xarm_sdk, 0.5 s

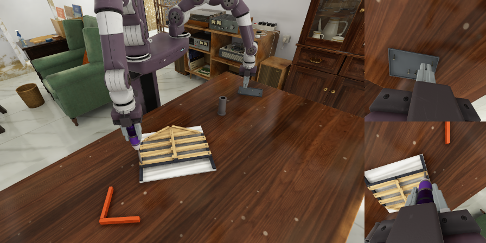R 299 -514 942, 1 -2 -100, -81 -59 0, 35. L 481 263 818, 1 -2 -100, -98 -20 -1, 2. Base. Camera 753 -846 1423, -44 64 -63, 84 53 -5
right.set_servo_cartesian([298.7, -514.0, 942.4, -179.9, -1.2, -54.0])
right.set_gripper_position(313)
left.set_servo_cartesian([480.8, 263.3, 818.5, -179.6, -1.5, -78.2])
left.set_gripper_position(16)
base.move(0.0, 0.0, 0.0)

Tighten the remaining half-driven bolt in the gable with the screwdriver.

right.set_servo_cartesian([299.9, -512.9, 935.0, -179.9, -1.3, -54.0])
right.set_gripper_position(0)
left.set_servo_cartesian([480.6, 263.7, 818.4, -179.6, -1.6, -78.2])
left.set_gripper_position(0)
